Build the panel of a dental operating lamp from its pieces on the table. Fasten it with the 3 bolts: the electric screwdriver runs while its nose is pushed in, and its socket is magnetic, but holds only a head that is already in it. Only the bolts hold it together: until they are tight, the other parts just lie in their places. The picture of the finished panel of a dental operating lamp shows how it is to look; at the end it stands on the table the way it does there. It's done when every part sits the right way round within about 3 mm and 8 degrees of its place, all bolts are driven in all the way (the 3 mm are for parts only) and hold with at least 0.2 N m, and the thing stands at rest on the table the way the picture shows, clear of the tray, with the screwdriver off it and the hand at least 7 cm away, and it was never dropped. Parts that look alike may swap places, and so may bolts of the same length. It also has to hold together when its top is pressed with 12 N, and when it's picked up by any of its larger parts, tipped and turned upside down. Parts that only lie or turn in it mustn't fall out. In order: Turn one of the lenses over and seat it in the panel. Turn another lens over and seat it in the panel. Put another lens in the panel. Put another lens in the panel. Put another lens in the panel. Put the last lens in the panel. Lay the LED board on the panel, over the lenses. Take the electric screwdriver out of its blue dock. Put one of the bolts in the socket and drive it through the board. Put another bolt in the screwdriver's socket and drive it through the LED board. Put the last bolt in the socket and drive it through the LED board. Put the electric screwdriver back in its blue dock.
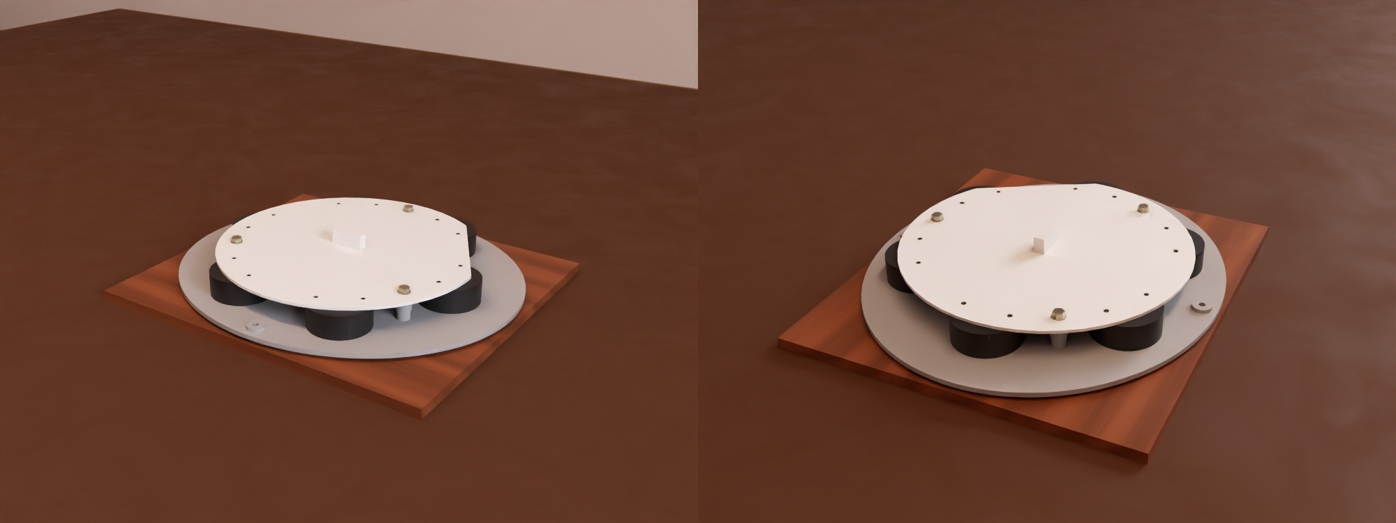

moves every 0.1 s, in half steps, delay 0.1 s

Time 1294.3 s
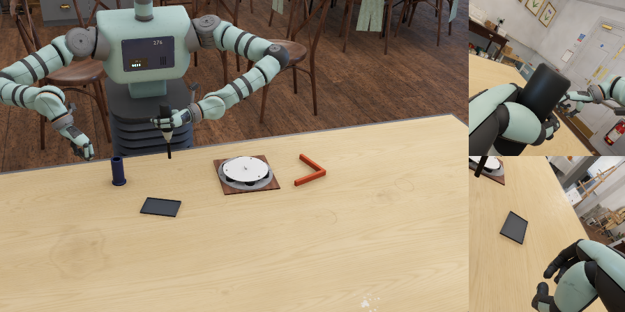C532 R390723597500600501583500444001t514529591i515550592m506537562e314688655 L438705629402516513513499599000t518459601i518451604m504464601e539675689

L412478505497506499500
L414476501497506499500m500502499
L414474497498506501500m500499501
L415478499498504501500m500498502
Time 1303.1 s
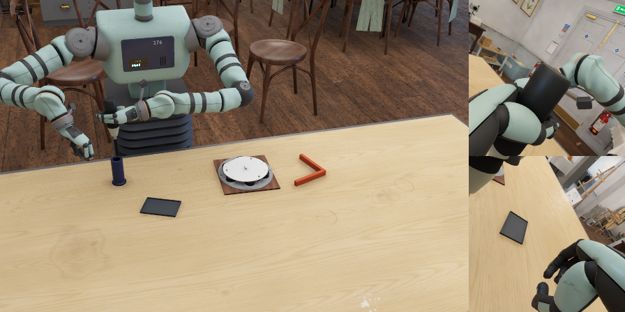C532 R390723597500600501583500444001t514529591i515550592m506537562e314688655 L399701628404517523523501597000t518459601i518451604m505463602e510703676

Lm500504497
Lm500505497
hold
Lm500501499
hold
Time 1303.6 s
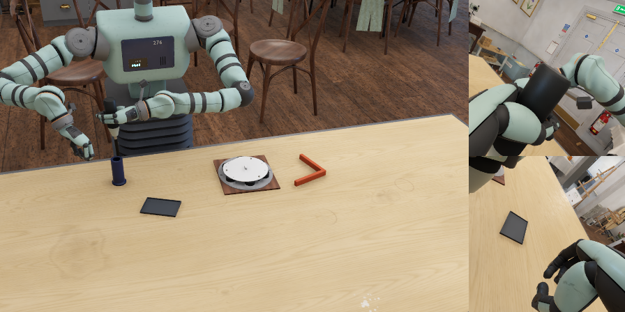C532 R390723597500600501583500444001t514529591i515550592m506537562e314688655 L399701628404517523523501597000t518459601i518451604m504465600e510703676

Lm500501500
Lm500500501
hold
Lm500501499
Lm500502499
hold
Lm500501500
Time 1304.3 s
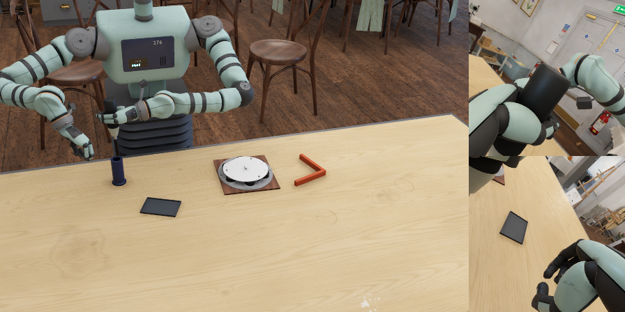C532 R390723597500600501583500444001t514529591i515550592m506537562e314688655 L399701628404517523523501597000t518459601i518451604m505464601e510703676

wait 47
L502496503
L502500503498500501500
L499504503
L498508504499500503500
L499510506
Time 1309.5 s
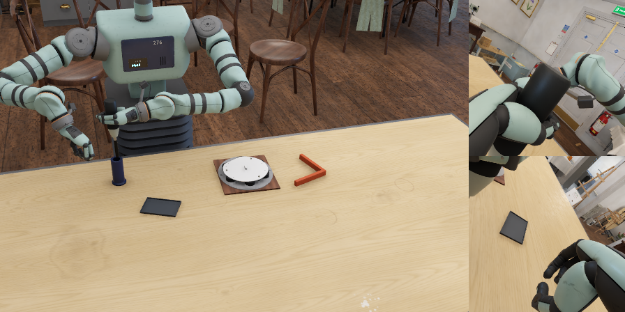C532 R390723597500600501583500444001t514529591i515550592m506537562e314688655 L399702628404516523523501597000t518459601i518451604m505464601e510703676

L501510506
L501510506t501490496
L500508504
L499504503
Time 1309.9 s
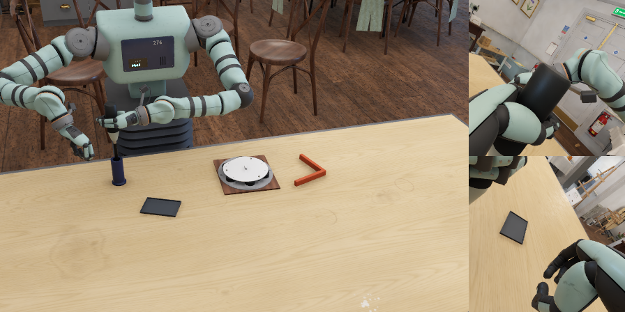C532 R390723597500600501583500444001t514529591i515550592m506537562e314688655 L398706628404515523523501597000t518459601i518451604m505464601e510705677

Lt502489495
L502496503
hold
hold
hold
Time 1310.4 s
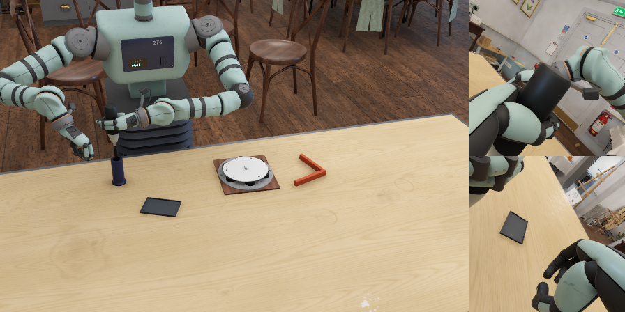C532 R390723597500600501583500444001t514529591i515550592m506537562e314688655 L398707628404515523523501597000t518459601i518451604m505464601e510705677

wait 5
L502506503
L502522503
L502538503
L502550503
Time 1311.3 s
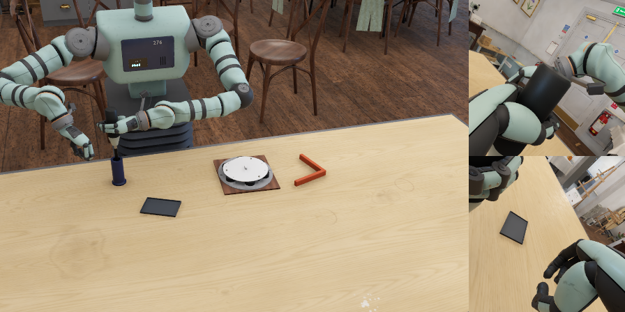C532 R390723597500600501583500444001t514529591i515550592m506537562e314688655 L398711628404515523523501597000t518459601i518451604m505464601e510705677

L503556505
L503552505
L500536504
L499522506
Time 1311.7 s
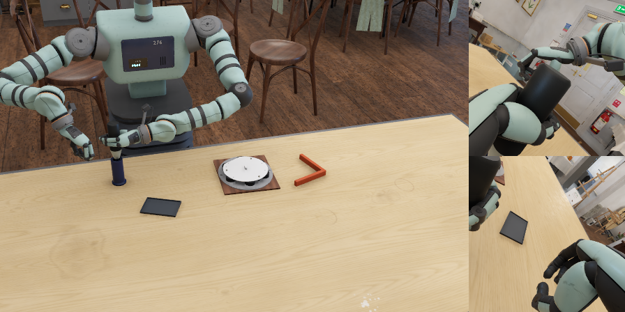C532 R390723597500600501583500444001t514529591i515550592m506537562e314688655 L399723628404515523523502597000t518459601i518451604m505464601e509704676

L500512504
L502504503
L502500503
hold
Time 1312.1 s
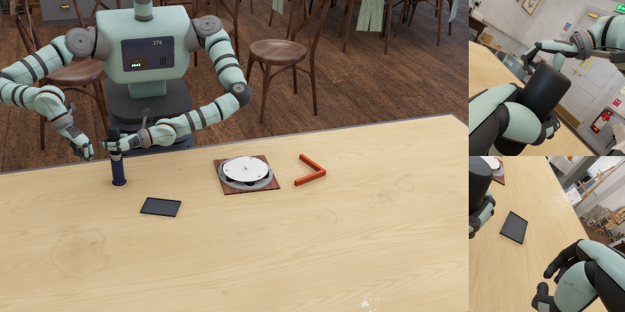C532 R390723597500600501583500444001t514529591i515550592m506537562e314688655 L399726629404515523524502597000t518459601i518451604m505463601e508703675

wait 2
Lm499502499
hold
Lm500503498
Lm500505496
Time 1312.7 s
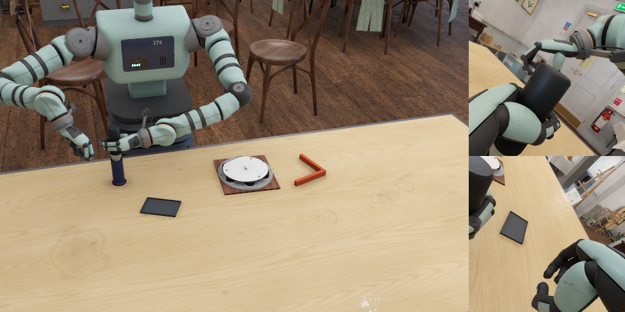C532 R390723597500600501583500444001t514529591i515550592m506537562e314688655 L399726629404516523524502597000t519459601i518451604m504463601e508703675

Lm500504497
Lt501492497i499507497m500501500
Lt500497499i500503499m500499501
L500500504t500501500i500499500
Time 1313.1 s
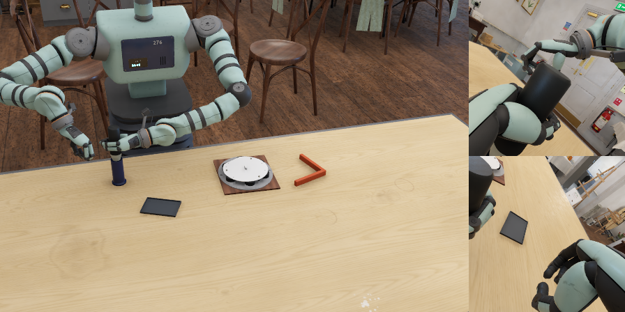C532 R390723597500600501583500444001t514529591i515550592m506537562e314688655 L399726629404516523524502597000t519459601i518451604m504465600e508703675

Lt500501500i500499500m500499500
Lt500501500i500498500m500498500
Lt500501500i500498500m501497500
L499498503499500503500t499506501i500495501m501493501
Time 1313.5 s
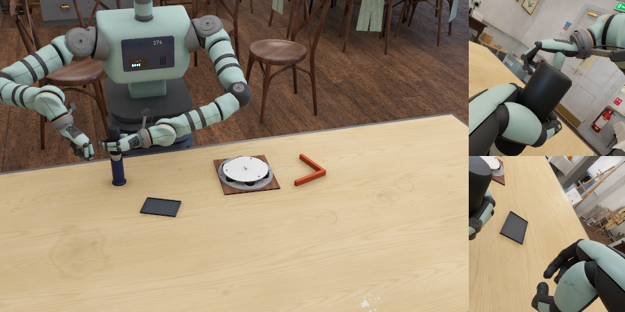C532 R390723597500600501583500444001t514529591i515550592m506537562e314688655 L399727629404516523524502597000t519462602i518448604m505462601e508703675

Lt496511502i501493501m501485503
Lt494514502i501492501m501487503
L502496503i501496501m500491503
Lm499495502
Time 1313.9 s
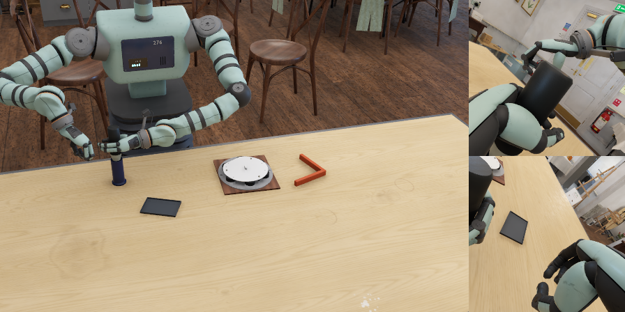C532 R390723597500600501583500444001t514529591i515550592m506537562e314688655 L398727628404515523524502597016t515473604i519440605m506449604e508703675

Lt499508500i500494500m499491501
Lt500512501i500489500m500486501
Lt500517500i500484500m500483500
Lt500519500i500482500m500482500
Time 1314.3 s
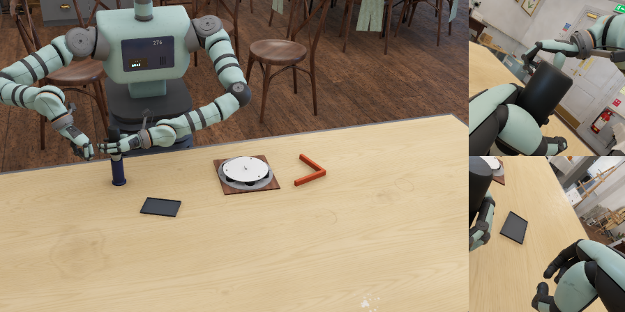C532 R390723597500600501583500444001t514529591i515550592m506537562e314688655 L399727628404515523524502597036t513483605i520432606m505437605e508703675

Lt500519500i500483500m500482500
Lt500513500i500490499m500488500
Li500497500
Li500502500
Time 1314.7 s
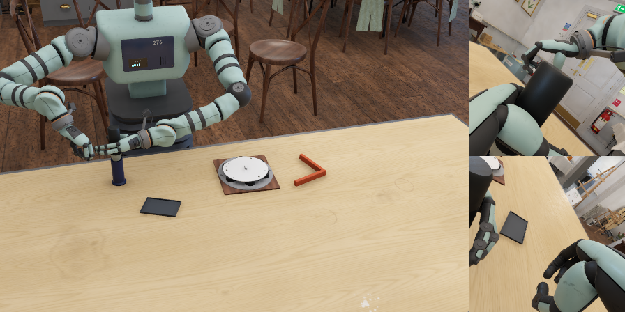C532 R390723597500600501583500444001t514529591i515550592m506537562e314688655 L399727628404515523524502597075t513504605i520414605m506418606e508703675

hold
hold
hold
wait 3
L506494501
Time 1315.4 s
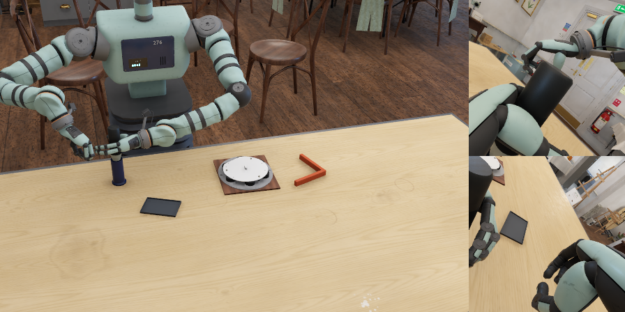C532 R390723597500600501583500444001t514529591i515550592m506537562e314688655 L399727628404515523524502597075t513505605i520417605m506417605e508703675

L512490500
L516480499
L519466500
L514448503
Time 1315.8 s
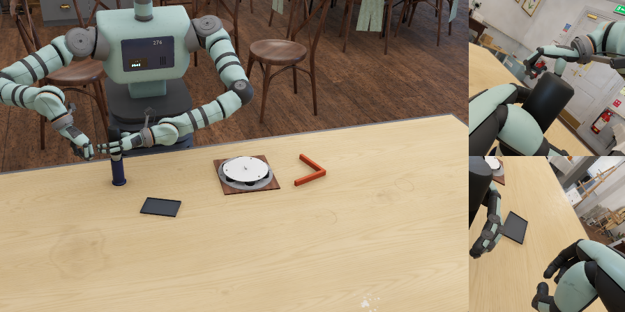C532 R390723597500600501583500444001t514529591i515550592m506537562e314688655 L402723628404515523523502597075t513505605i520417605m505417605e511700675

L508434502500500500500
L504426502
L502420503
L500422504
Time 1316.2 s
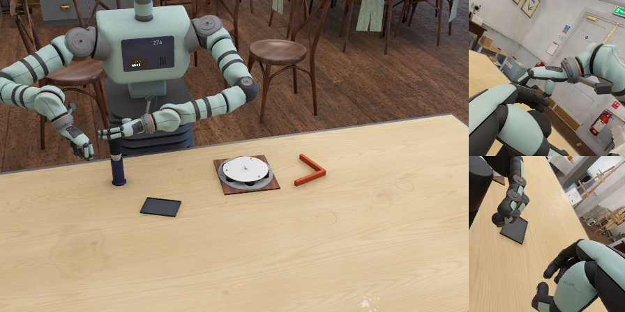C532 R390723597500600501583500444001t514529591i515550592m506537562e314688655 L403710627404515523523502597075t513505605i520417605m505417605e514699676

L500428504
L500444504
L500462504
L500480504
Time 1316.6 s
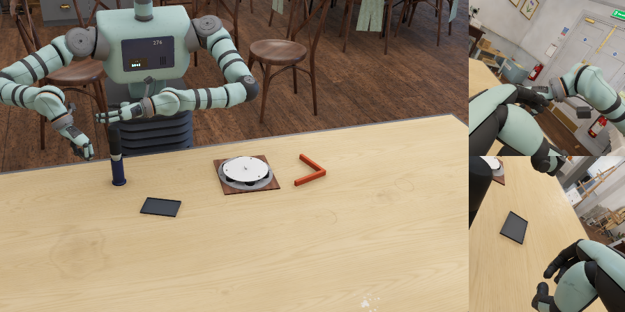C532 R390723597500600501583500444001t514529591i515550592m506537562e314688655 L403696627404515523523502597075t513505605i520417605m505417605e514697675

hold
hold
hold
L500496504
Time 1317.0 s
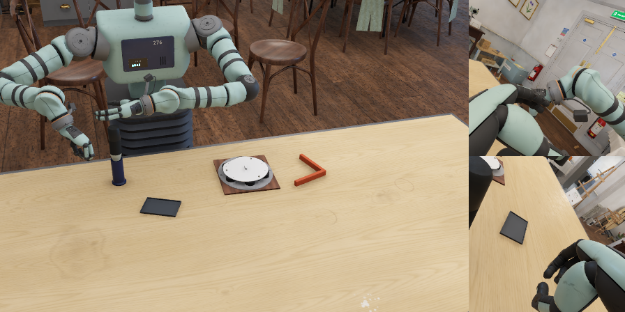C532 R390723597500600501583500444001t514529591i515550592m506537562e314688655 L403695627404515523524502597075t513505605i520417605m505417605e514697675

hold
hold
hold
hold
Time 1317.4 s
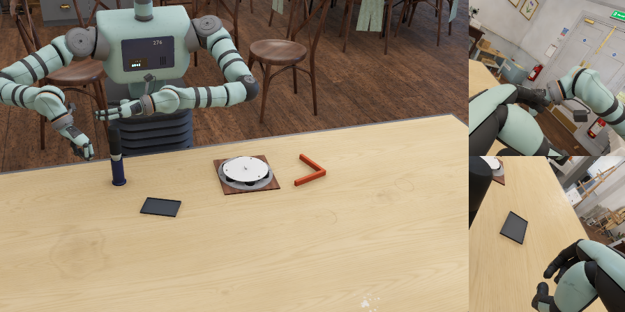C532 R390723597500600501583500444001t514529591i515550592m506537562e314688655 L403695627404515523524502597075t513505605i520417605m505417605e514697675

done
